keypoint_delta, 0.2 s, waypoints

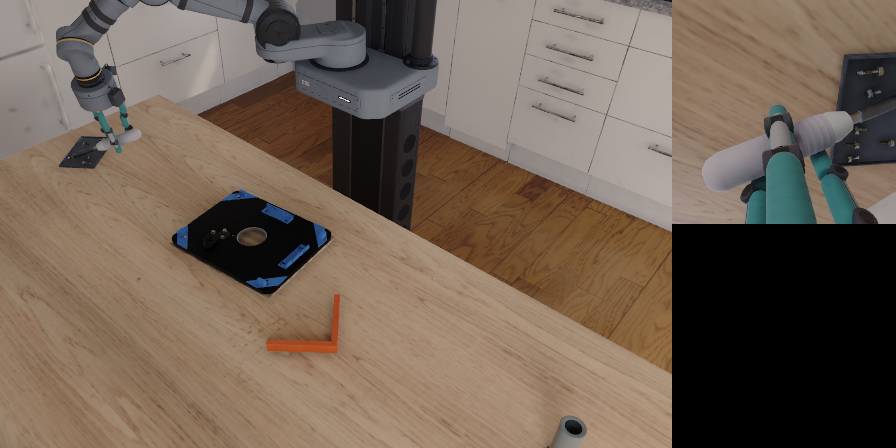R -581 838 1361, 5 98 21, -81 16 -56, 45. Base. Camera 1651, 0 64 77, 100 0 0

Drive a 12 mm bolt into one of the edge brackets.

R492502500491502492514498508 B500499500
